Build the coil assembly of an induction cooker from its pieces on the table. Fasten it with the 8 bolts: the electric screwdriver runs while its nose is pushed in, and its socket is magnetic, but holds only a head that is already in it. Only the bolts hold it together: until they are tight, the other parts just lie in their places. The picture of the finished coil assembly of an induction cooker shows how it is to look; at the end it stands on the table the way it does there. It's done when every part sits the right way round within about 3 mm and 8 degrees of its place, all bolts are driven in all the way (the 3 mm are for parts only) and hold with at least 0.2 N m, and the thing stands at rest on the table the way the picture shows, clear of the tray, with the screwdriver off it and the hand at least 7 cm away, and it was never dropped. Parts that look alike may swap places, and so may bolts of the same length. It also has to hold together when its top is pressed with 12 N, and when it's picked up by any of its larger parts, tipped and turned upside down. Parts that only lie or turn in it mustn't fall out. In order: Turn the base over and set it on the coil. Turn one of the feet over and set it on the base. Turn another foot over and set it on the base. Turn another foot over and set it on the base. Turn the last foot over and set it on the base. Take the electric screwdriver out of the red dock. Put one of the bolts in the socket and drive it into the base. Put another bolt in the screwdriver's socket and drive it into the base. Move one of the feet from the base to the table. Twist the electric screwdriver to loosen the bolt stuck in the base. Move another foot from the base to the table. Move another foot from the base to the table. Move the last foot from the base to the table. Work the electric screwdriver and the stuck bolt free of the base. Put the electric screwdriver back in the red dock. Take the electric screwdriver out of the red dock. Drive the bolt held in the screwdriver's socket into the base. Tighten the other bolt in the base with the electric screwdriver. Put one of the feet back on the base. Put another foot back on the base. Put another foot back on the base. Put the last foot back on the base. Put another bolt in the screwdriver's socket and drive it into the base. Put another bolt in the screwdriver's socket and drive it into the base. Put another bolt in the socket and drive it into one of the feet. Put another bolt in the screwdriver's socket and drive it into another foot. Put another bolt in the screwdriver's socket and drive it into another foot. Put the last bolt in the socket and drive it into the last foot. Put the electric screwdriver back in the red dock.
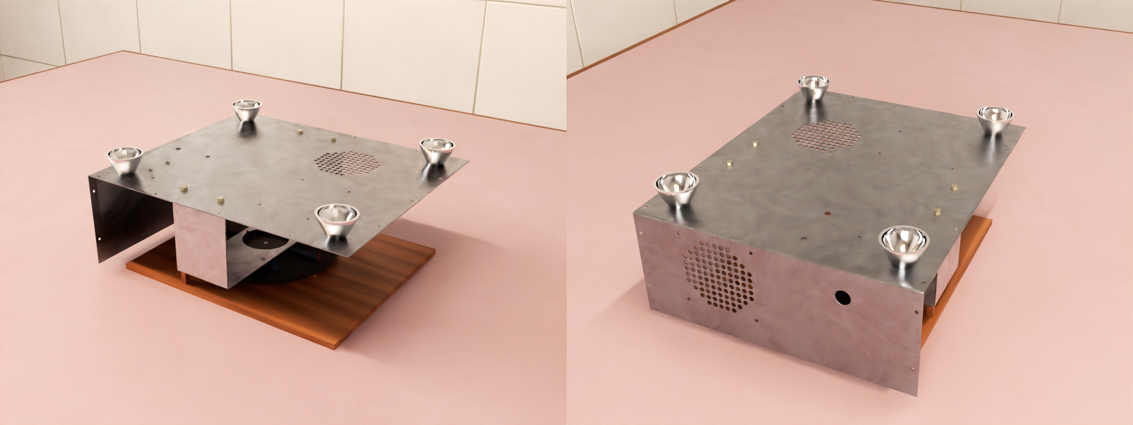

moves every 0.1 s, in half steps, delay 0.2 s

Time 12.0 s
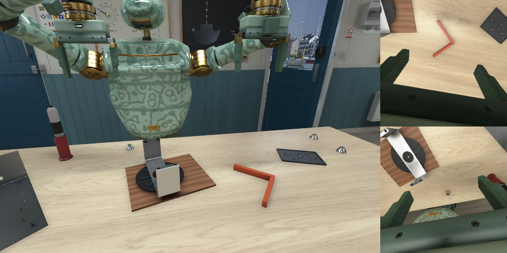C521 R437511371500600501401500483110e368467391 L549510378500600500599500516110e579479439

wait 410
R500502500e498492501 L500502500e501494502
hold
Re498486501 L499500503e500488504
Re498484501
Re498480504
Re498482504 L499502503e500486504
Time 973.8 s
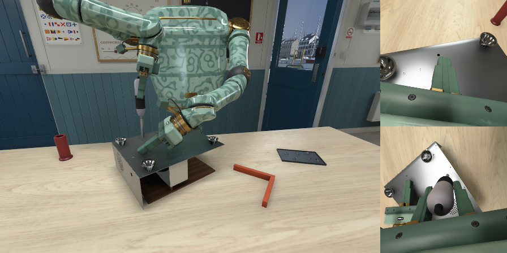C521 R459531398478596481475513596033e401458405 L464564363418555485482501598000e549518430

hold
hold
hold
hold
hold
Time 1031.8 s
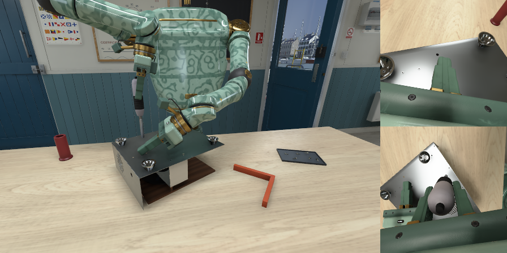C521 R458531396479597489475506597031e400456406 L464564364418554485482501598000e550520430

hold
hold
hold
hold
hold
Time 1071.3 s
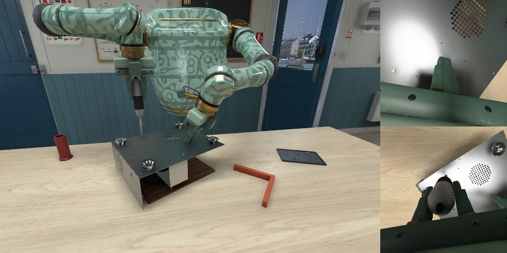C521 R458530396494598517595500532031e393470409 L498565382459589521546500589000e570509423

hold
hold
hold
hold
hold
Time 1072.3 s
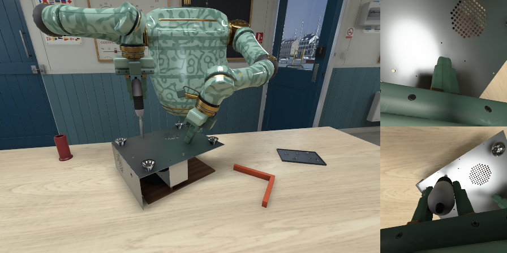C521 R458530396494598517595500532031e393470409 L498565382460589521546500589000e570509423

hold
hold
hold
hold
hold
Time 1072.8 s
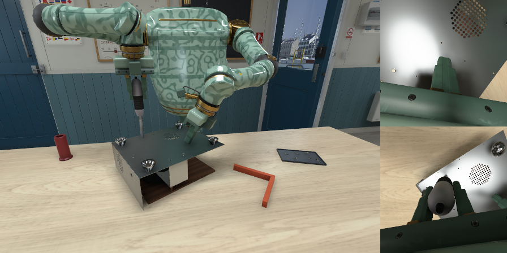C521 R458530396494598517595500532031e393470409 L498565382459589521546500589000e570509423

hold
hold
hold
hold
hold
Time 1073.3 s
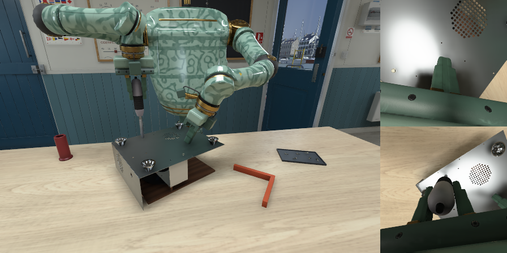C521 R458530396494598517595500532031e393470409 L498565382460589521546500589000e570509423

hold
hold
hold
hold
hold
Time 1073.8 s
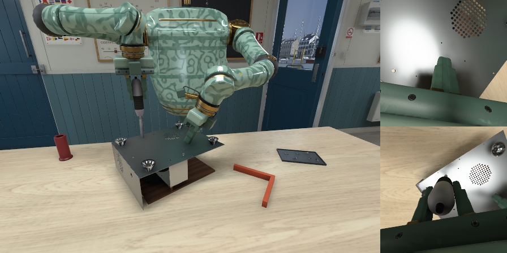C521 R458530396494598517595500532031e393470409 L498565382460589521546500589000e570509423

hold
hold
hold
hold
hold
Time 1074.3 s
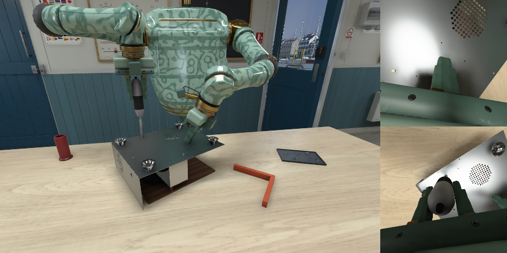C521 R458530396494598517595500532031e393470409 L498565382460589521546500589000e570509423

hold
hold
hold
hold
hold
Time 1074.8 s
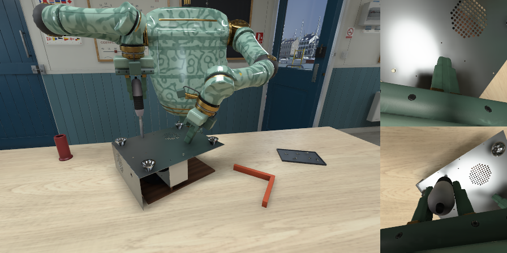C521 R458530396494598517595500532031e393470409 L498565382460589521546500589000e570509423

hold
hold
hold
hold
hold
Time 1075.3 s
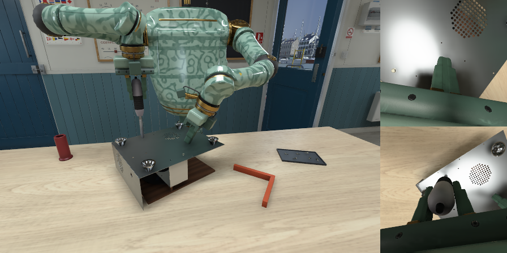C521 R458530396494598517595500532031e393470409 L498565382460589521546500589000e570509423

hold
hold
hold
hold
hold
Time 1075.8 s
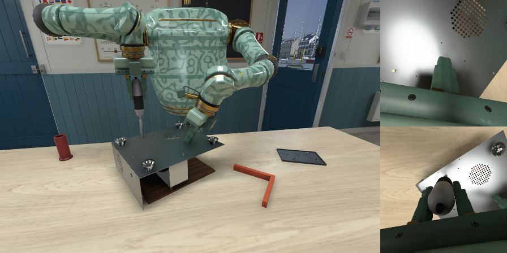C521 R458530396494598517595500532031e393470409 L498565382460589521546500589000e570509423

hold
hold
hold
hold
hold
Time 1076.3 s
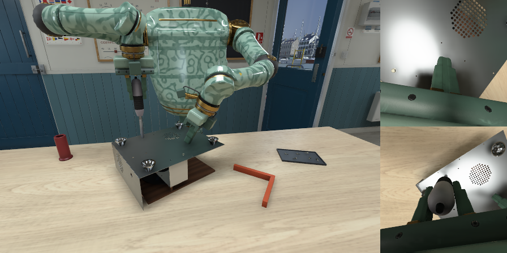C521 R458530396494598517595500532031e393470409 L498565382460589521546500589000e570509423

hold
hold
hold
hold
hold
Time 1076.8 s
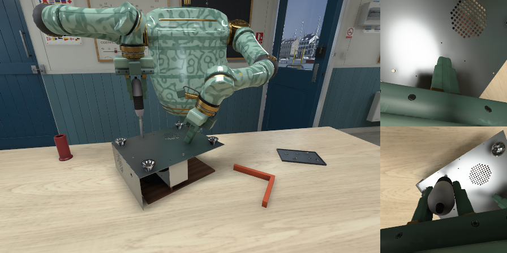C521 R458530396494598517595500532031e393470409 L498565382460589521546500589000e570509423

hold
hold
hold
hold
hold
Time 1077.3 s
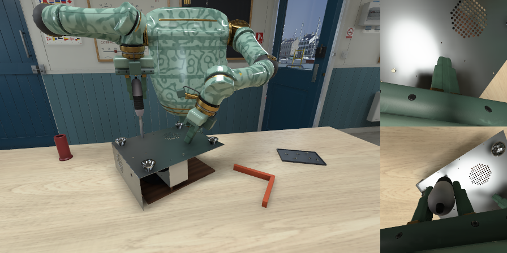C521 R458530396494598517595500532031e393470409 L498565382460589521546500589000e570509423

hold
hold
hold
hold
hold
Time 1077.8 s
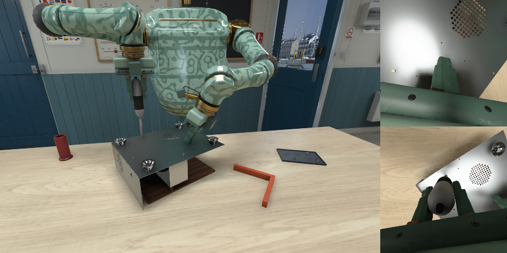C521 R458530396494598517595500532031e393470409 L498565382460589521546500589000e570509423

hold
hold
hold
hold
hold
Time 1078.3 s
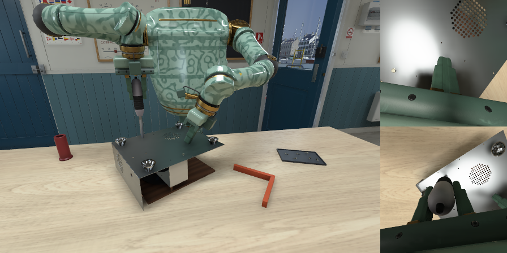C521 R458530396494598517595500532031e393470409 L498565382460589521546500589000e570509423

hold
hold
hold
hold
hold
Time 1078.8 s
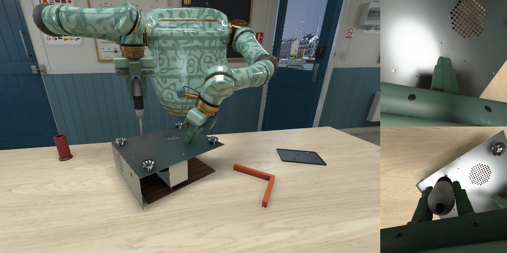C521 R458530396494598517595500532031e393470409 L498565382460589521546500589000e570509423

hold
hold
hold
hold
hold
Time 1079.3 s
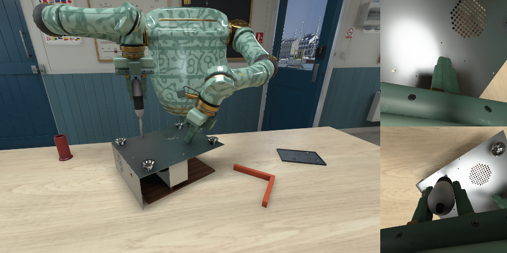C521 R458530396494598517595500532031e393470409 L498565382460589521546500589000e570509423

hold
hold
hold
hold
hold
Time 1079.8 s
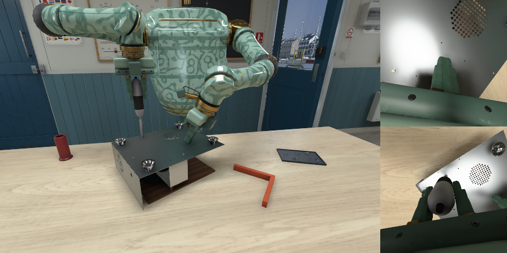C521 R458530396494598517595500532031e393470409 L498565382460589521546500589000e570509423

hold
hold
hold
hold
hold
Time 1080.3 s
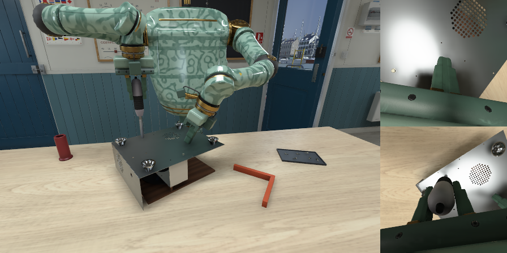C521 R458530396494598517595500532031e393470409 L498565382460589521546500589000e570509423

hold
hold
hold
hold
hold
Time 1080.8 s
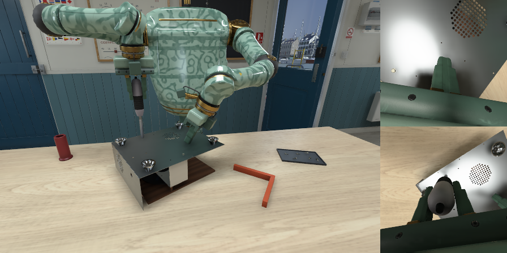C521 R458530396494598517595500532031e393470409 L498565382460589521546500589000e570509423

hold
hold
hold
hold
hold
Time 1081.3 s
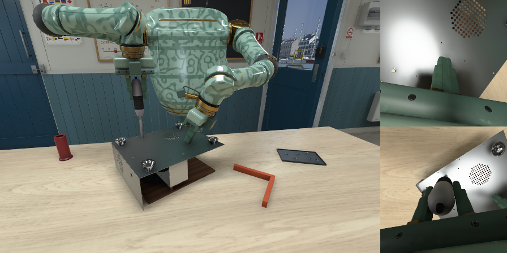C521 R458530396494598517595500532031e393470409 L498565382460589521546500589000e570509423

hold
hold
hold
hold
hold
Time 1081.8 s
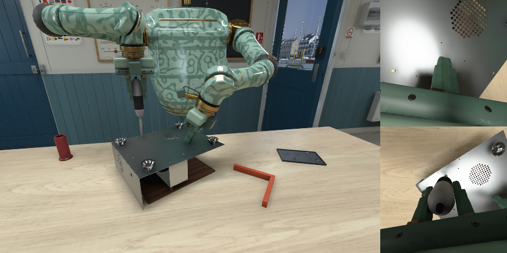C521 R458530396494598517595500532031e393470409 L498565382460589521546500589000e570509423

hold
hold
hold
hold
hold
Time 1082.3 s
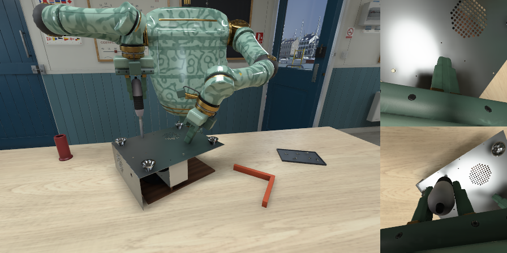C521 R458530396494598517595500532031e393470409 L498565382460589521546500589000e570509423

hold
hold
hold
hold
hold
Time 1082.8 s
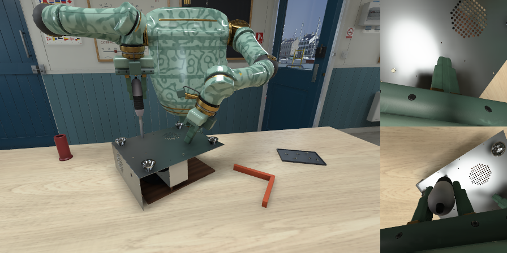C521 R458530396494598517595500532031e393470409 L498565382460589521546500589000e570509423

hold
L500504500
L500510500
L500518500
L500522500
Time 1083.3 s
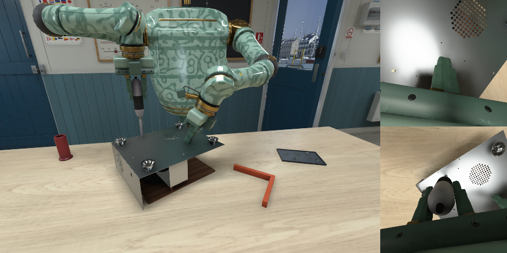C521 R458530396494598517595500532031e393470409 L498565382459589521546500589000e570509423

L500524500
R501500497 L500526500
hold
L500524500
hold
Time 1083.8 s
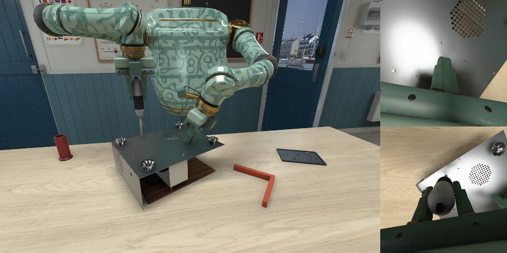C521 R458531396494598517595501532031e393470409 L498565382459589521546501589000e570509423

L498522501
hold
hold
hold
hold
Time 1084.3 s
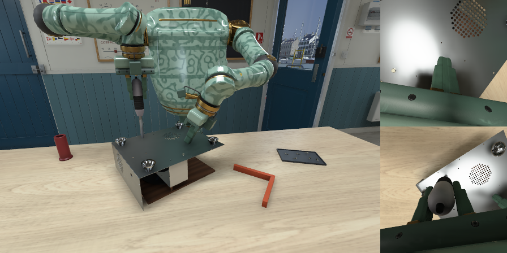C521 R458531396494598517595501532031e393470409 L498565382459589521546501589000e570509423

hold
hold
hold
hold
hold
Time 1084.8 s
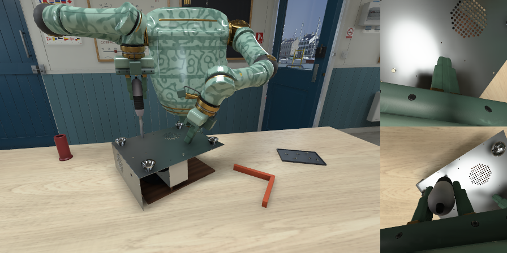C521 R458531396494598517595501532031e393470409 L498565382459589521546501589000e570509423

L498524501
hold
hold
hold
hold
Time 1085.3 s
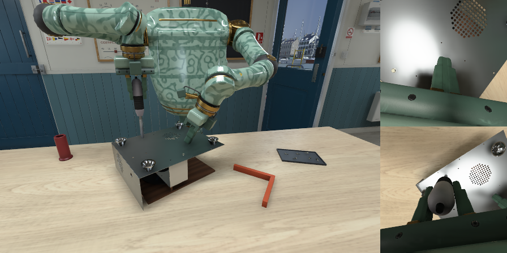C521 R458531396494598517595501532031e393470409 L498565382459589521546500589000e570509423

hold
hold
hold
hold
hold
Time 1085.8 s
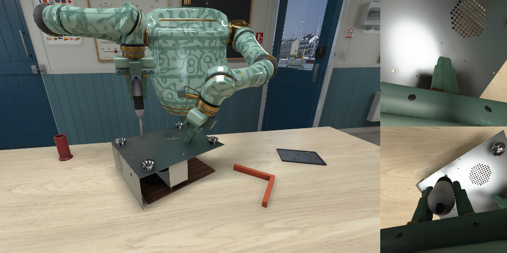C521 R458531396494598517595501532031e393470409 L498565382459589521546501589000e570509423

L499522503
hold
hold
hold
R498504497
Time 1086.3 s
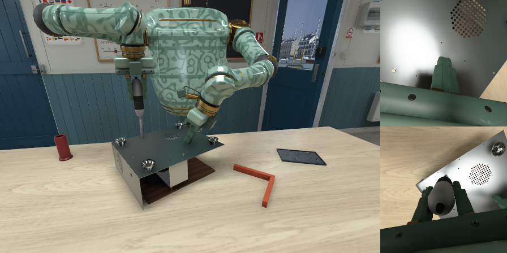C521 R458531396494598517595501532031e393470409 L498565382459589520546501589000e570509423

R496506498501500497500
R496508498
R496510498501500497500 L498524501
R496512498500500496500
R496512498
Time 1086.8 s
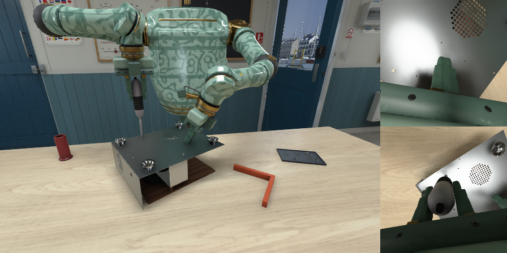C521 R457531396495598517595499532031e392471410 L498565382459589520546501589000e570509423

R498512497502502496500
hold
hold
hold
hold
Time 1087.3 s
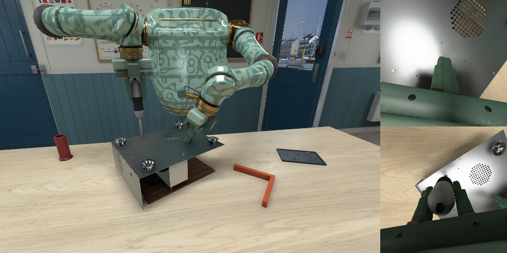C521 R457532395496598518595498532031e391471410 L498565382459589520546501589000e570509423

hold
hold
hold
hold
hold
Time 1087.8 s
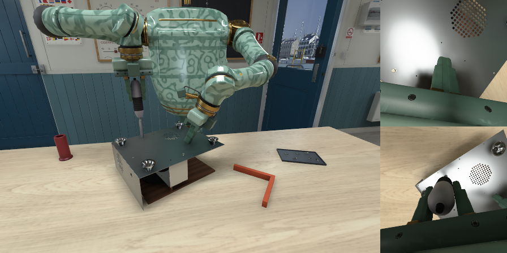C521 R457532395496598517595498532031e391471410 L498565382459589520546501589000e570509423

R496510498
hold
R496512498501500495500
hold
R496512498
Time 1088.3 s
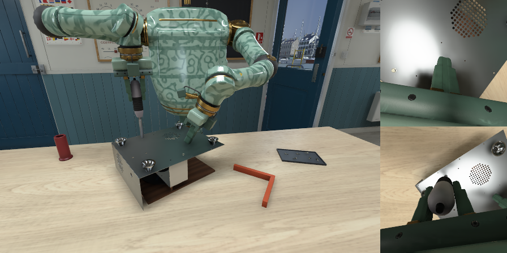C521 R457532395497598518595498531031e391472410 L498565382459589520546501589000e570509423

R496512498
hold
hold
hold
hold
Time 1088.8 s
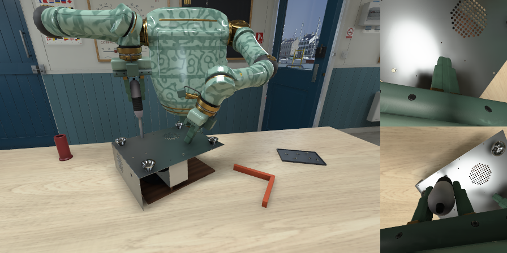C521 R457532395497598518595497531031e391472411 L498565382459589520546501589000e570509423

hold
Re494522506
hold
hold
R496512498
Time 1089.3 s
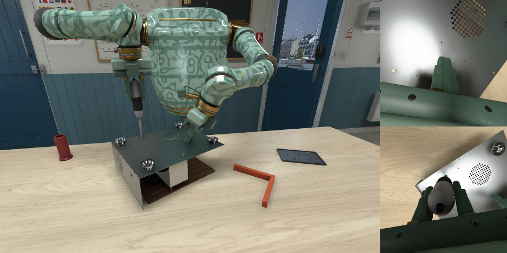C521 R457532395497598517595497532031e390473411 L498565382459589520546501589000e570509423

R496512498501500495500
R493512497
R493514497503498493500
hold
R493514497502500492500
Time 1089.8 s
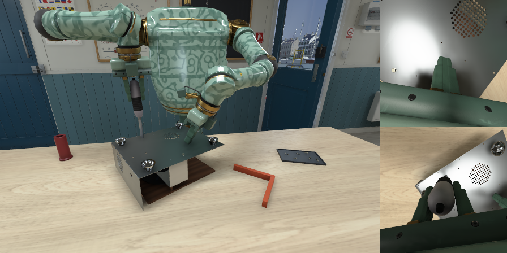C521 R456532395498598518595496532031e390474411 L498565382459589520546501589000e570509423

hold
hold
hold
hold
hold
